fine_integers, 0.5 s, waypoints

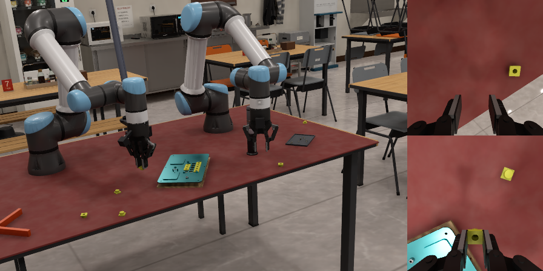R 493 -169 861, 0 -1 -100, -89 -46 0, 19. L 617 267 855, 0 0 -100, 62 79 0, 35. Camera 1955 -729 1427, -83 47 -30, 50 86 -6
49324,-16942,86064,26757,-16299,102,1863,61701,26655,85484,-10270,-29677,-25,3498

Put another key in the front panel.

50216,-5219,85452,29098,-11839,-16,1289,64389,33771,82600,-10436,-29655,-120,3498
